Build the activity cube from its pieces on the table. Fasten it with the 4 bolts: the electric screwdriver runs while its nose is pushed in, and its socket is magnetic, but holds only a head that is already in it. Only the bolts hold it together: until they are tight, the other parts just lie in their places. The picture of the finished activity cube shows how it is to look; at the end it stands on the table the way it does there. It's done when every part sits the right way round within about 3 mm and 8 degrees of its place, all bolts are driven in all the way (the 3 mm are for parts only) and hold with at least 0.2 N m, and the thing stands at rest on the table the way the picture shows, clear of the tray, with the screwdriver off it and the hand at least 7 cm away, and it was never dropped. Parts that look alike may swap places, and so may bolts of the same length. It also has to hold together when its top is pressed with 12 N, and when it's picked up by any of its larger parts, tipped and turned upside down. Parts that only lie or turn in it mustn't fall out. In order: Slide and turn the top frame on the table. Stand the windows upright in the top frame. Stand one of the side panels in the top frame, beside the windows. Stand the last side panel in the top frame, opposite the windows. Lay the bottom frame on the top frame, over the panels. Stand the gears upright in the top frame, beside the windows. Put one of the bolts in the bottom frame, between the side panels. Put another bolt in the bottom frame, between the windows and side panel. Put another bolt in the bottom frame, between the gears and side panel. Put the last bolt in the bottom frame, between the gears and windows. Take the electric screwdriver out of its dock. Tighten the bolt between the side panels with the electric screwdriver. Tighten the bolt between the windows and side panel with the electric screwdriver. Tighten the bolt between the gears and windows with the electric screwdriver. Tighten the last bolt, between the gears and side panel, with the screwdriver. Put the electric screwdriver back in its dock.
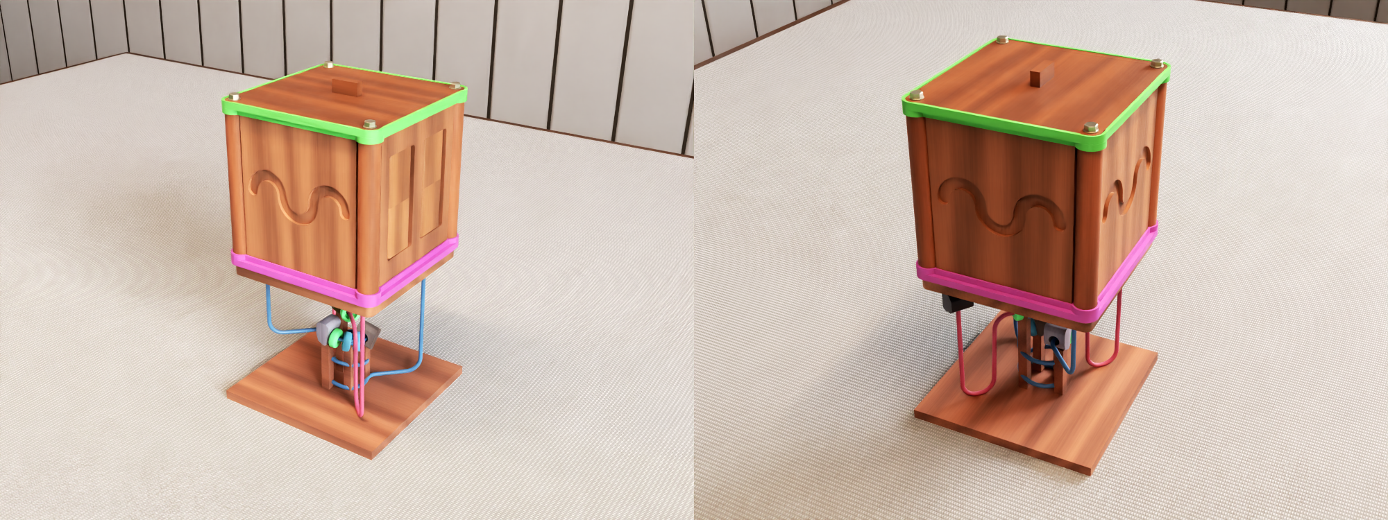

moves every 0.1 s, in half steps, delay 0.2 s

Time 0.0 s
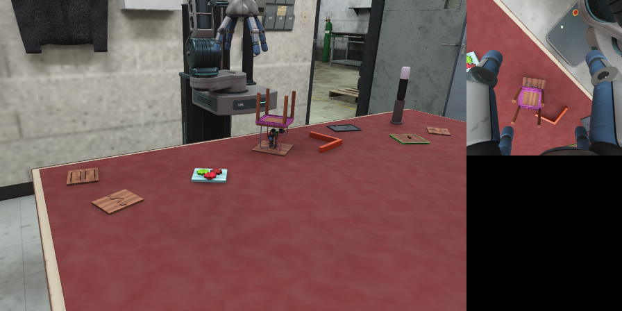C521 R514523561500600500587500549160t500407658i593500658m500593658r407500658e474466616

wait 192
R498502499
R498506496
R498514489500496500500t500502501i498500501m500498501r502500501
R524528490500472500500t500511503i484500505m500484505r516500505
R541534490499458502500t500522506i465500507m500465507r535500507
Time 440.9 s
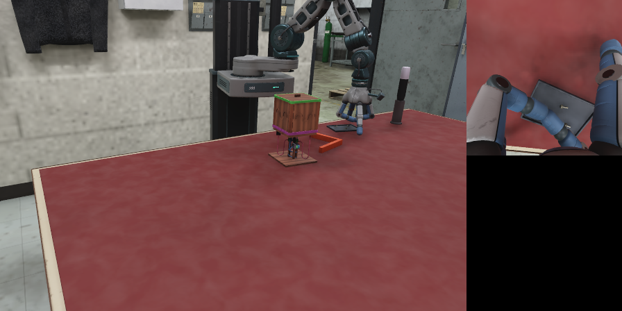C521 R631599601500600500401500512000t500493626i610500649m500507626r390500649e602471623

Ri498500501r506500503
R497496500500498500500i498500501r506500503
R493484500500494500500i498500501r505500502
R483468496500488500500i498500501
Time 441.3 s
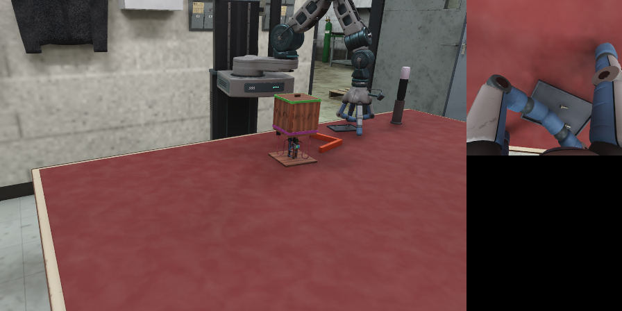C521 R631599601500600500401500512000t500493626i605500652m500507626r398500654e602471623

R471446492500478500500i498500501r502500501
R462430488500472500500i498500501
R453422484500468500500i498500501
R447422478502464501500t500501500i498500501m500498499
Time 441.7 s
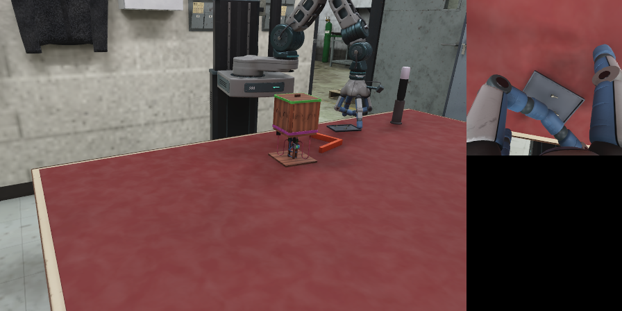C521 R627590600501600499400501499000t500493626i603500654m500507625r402500656e597466625

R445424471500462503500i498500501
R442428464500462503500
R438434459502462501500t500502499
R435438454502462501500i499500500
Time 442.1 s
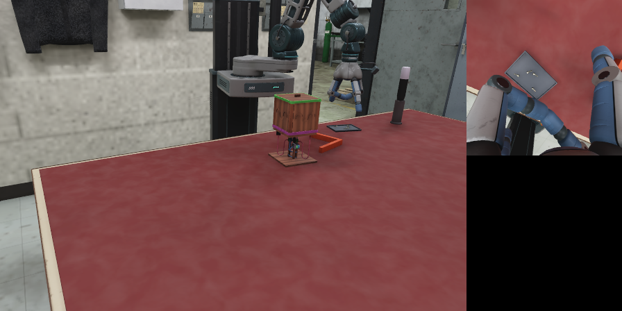C521 R615574595501600499404500473000t500494626i601500655m500506626r403500656e581457630

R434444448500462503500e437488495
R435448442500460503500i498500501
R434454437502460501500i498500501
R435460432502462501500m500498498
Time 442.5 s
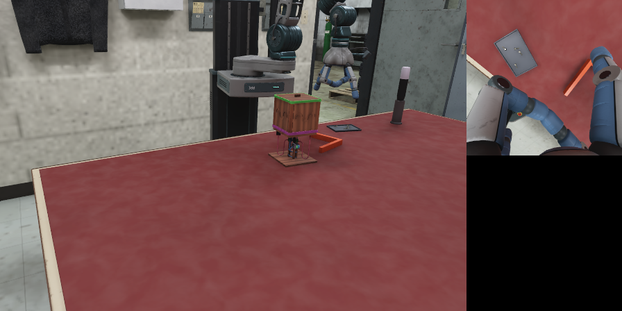C521 R602561585500600499415500447000t500494626i599500655m500506626r403500656e567453632

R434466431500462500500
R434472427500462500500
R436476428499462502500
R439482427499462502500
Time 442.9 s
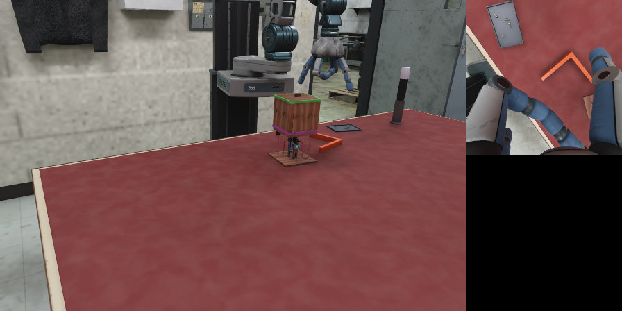C521 R587552571501600500434500425000t500494626i598500656m500506626r403500656e557452627

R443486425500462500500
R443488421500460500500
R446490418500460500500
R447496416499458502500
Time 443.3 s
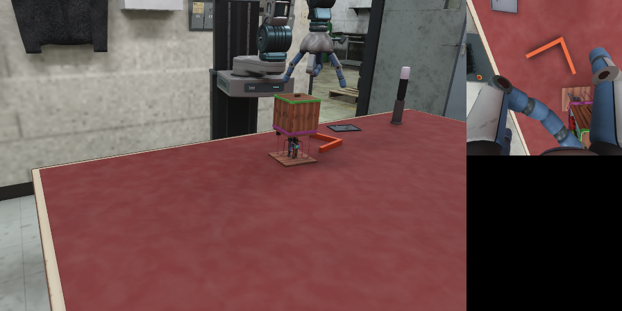C521 R576549557500600500455500411000t500494626i598500656m500506626r403500656e552453618

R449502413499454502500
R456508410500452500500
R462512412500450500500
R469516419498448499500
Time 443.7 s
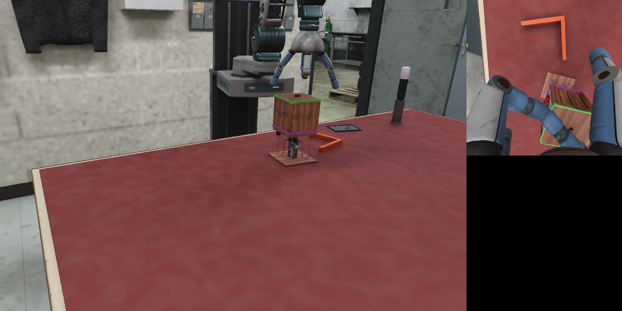C521 R564547539500600500486500401000t500494626i598500656m500506626r403500656e547455603

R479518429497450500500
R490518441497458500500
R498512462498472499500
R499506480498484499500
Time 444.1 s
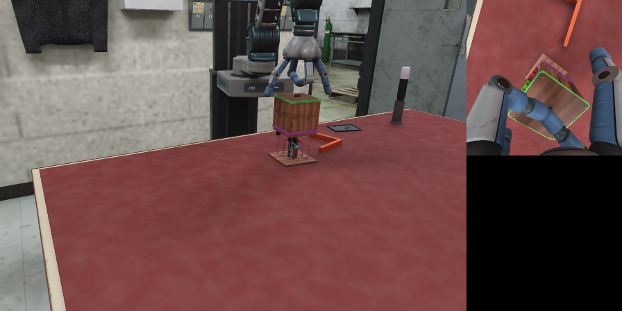C521 R556551520500600501528501404000t500494626i598500656m500506626r403500656e543462588

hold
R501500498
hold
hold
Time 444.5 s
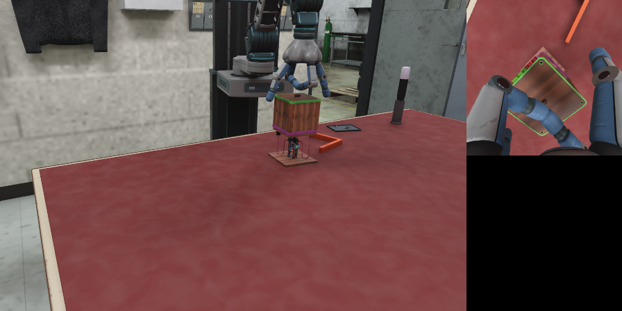C521 R556552516500600500538500407000t500494626i598500656m500506626r403500656e543465583

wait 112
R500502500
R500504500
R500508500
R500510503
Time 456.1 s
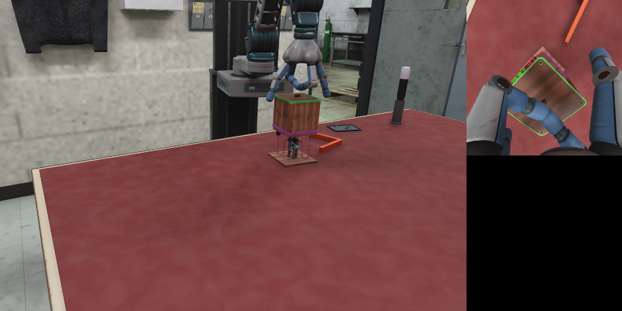C521 R556553516500600500537500407000t500494626i598500656m500506626r403500656e543465583

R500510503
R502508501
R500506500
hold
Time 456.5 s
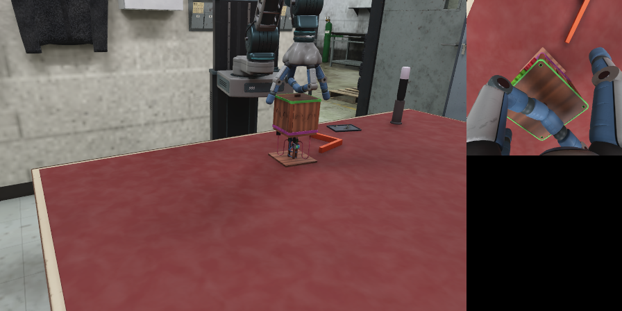C521 R556555516500600500537500407000t500494626i598500656m500506626r403500656e543465583

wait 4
Rm500498499r499500500
Rt500498500i509500495m500501500r491500495
Rt500493501i515500491m500506501r482500489
Rt500492501i519500488m500508501r482500489
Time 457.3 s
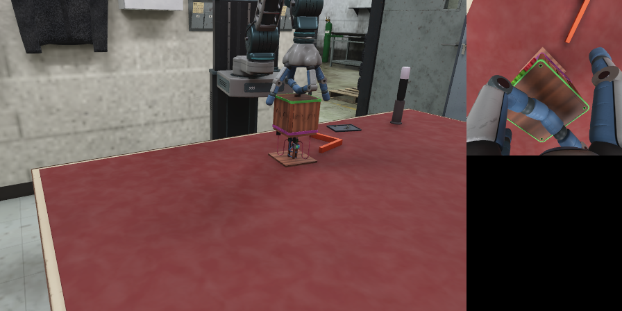C521 R556555516500600500537500407000t500494626i598500656m500506626r402500656e543465583

Rt500494501i517500488m500507501r486500490
Ri513500490m500504501r488500491
hold
hold
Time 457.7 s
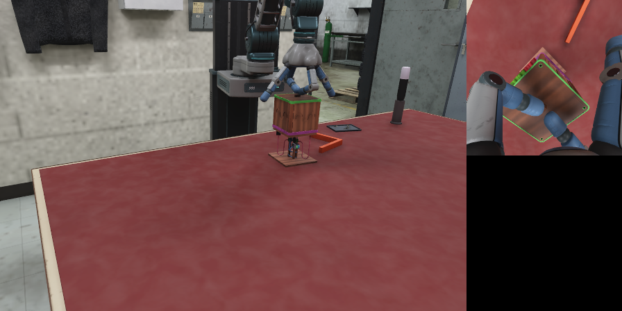C521 R556555516500600500537500407009t500486627i619500643m500514627r382500643e543465583

hold
R498500499500498497500
R494502498501498496500
R490502498503500492500
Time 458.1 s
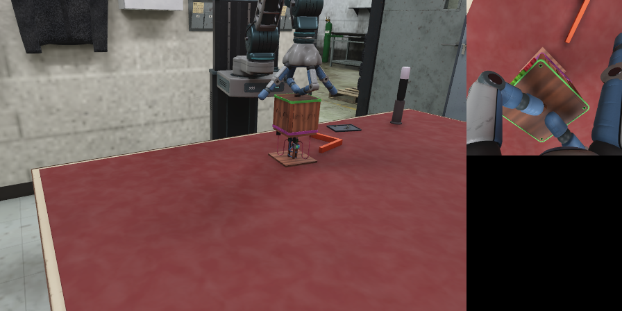C521 R556555516500600500537500407010t500485627i624500638m500515627r376500639e543465583

R489504495504500491500
R489504495504500491500
R492506497
hold
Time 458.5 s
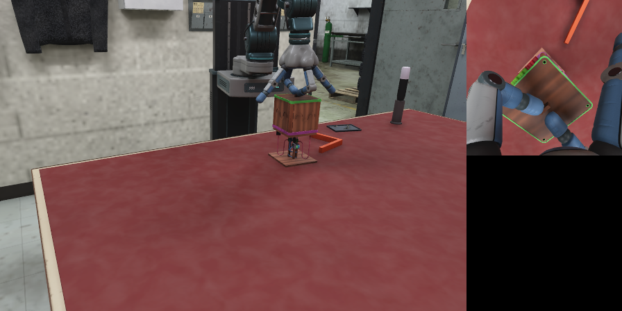C521 R555556516506600502538500408010t500485627i624500638m500515627r376500638e540466581

R500504500501500498500
hold
hold
hold
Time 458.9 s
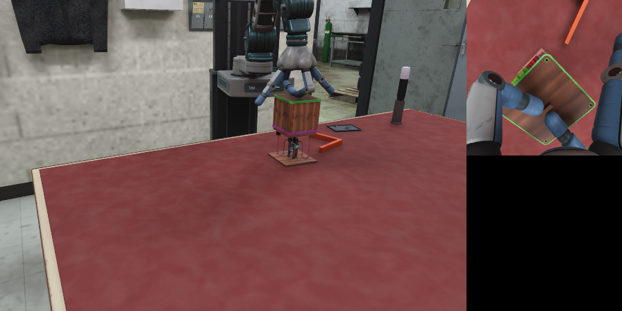C521 R554557515508600503538500408010t500485627i624500638m500515627r376500638e538467580

hold
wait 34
R500496500
R502490501
R505482506
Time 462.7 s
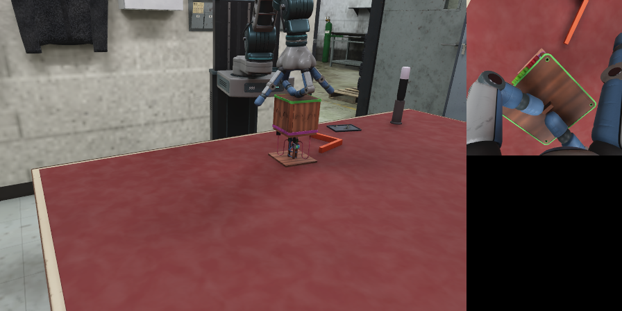C521 R554557515508600503538500408010t500485627i624500638m500515627r376500638e538467580

R515476518499502502500t500489500m500511500
R527472531499504502500t500486500m500515500
R541472549500506503500t500488500
R551476563500506503500
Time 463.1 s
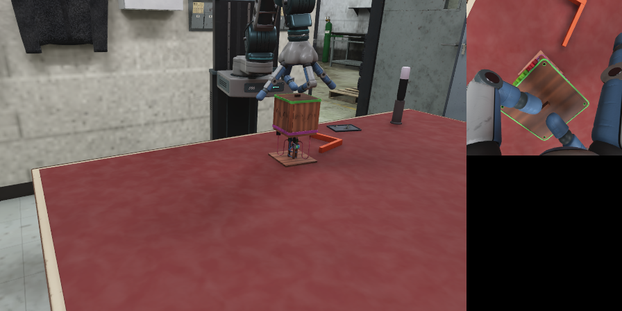C521 R556553518507600502537499407021t500479628i624500638m500520628r376500638e539465582

R558482570500506503500
R561486573500506503500
R561492573500506503500
R560496574
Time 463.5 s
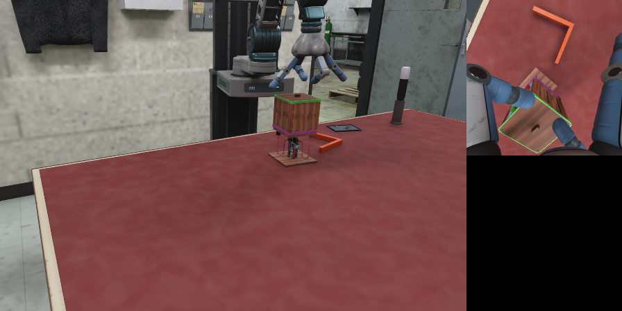C521 R566548529506600501533499406039t500471628i624500638m500529627r376500638e544459593

R562498575502504501500
R562502575502506501500
R562506575500506503500
R563508574500504503500
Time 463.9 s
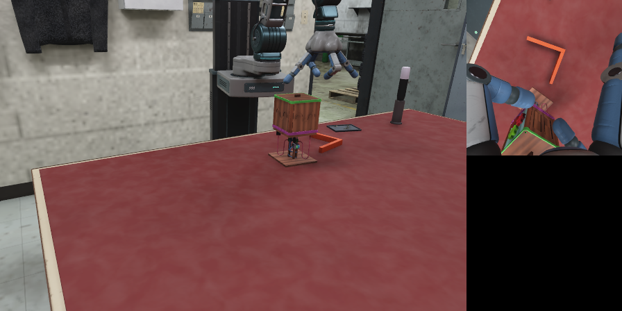C521 R581547547504600501529500404040t500471628i624500638m500529627r376500638e550455605

R563510574500504503500
R561514573
R560518574500504500500
R559524573500504500500
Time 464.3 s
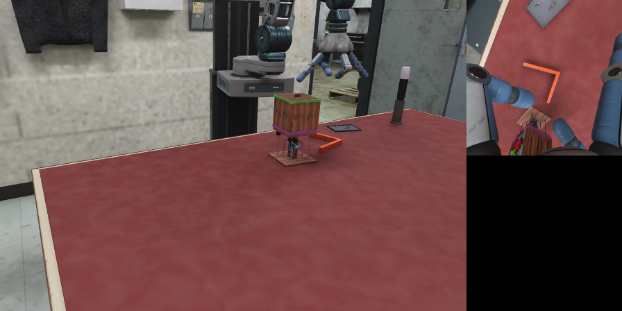C521 R595549563502600500525500403040t500471628i624500638m500529627r376500638e555453615

R558528570499506502500
R558534568499506502500
R551542563500506503500
R545546554
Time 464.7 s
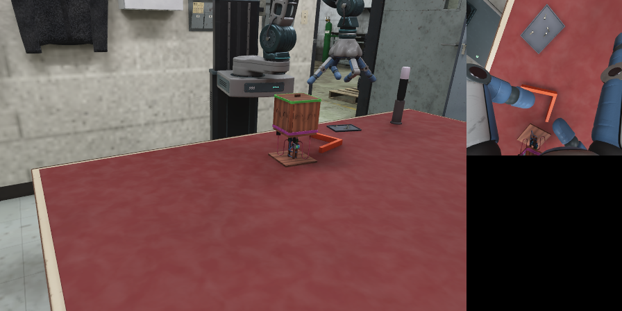C521 R608555578501600500521499402040t500471628i624500638m500529627r376500638e561453622

R534542541500504500500
R522532528
R511520515500502500500
hold
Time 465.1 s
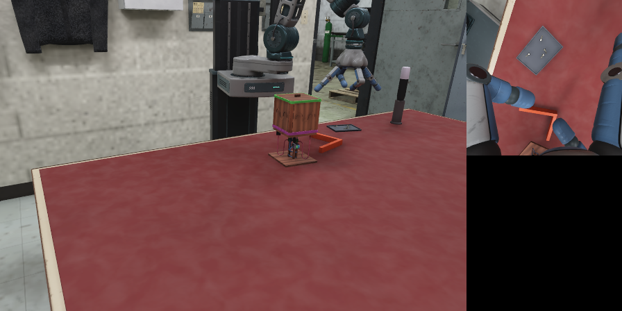C521 R617564589500600500518500402040t500471628i624500638m500529627r376500638e571454623

R500502500
hold
hold
hold
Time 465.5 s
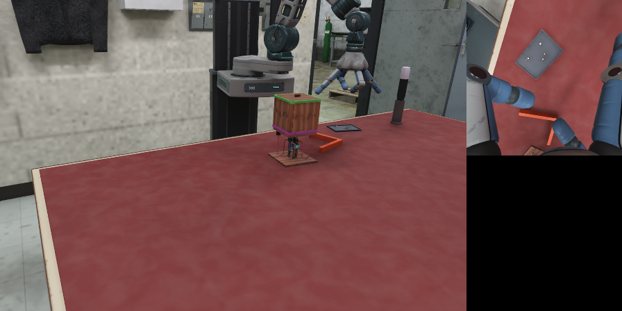C521 R617566590500600500517500402040t500471628i624500638m500529627r376500638e573455623

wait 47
R502498501500492500500
R500498503500484500500t500505500m500495500
R499496504500468500500t500512500m500488500
R498496506500454500500t500512500m500488500
